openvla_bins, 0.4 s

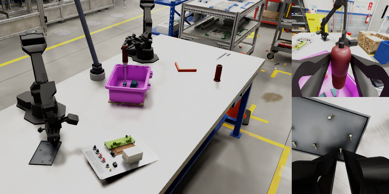R -406 212 1244, -2 86 51, -29 -49 82, 11. L -125 -282 1635, -70 55 -45, -70 -39 60, 35. Camera 852, 3 -86 -52

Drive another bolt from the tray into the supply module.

127 128 129 130 129 128 0 128 128 128 128 128 128 96
